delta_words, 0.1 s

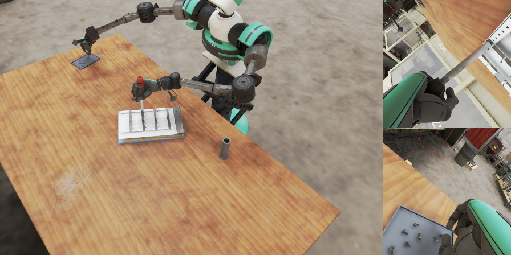R -575 1075 1561, -3 100 9, -67 -9 74, 1, tips 17 35 106, 18 59 108, 6 43 74, -10 40 66, -21 39 60. L -221 953 1037, -64 11 -76, 75 -15 -65, 0, tips 35 -63 103, 20 -37 68, 6 -35 68, -9 -32 64, -22 -30 62. Base. Camera 1115, 4 74 67, 100 -6 0

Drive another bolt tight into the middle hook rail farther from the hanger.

R right 0t500500500i500499500m500500500r500500499l500500500 L down 4 tipaway 0t499498499i501491488m500489489r499490490l501491485 B500500500
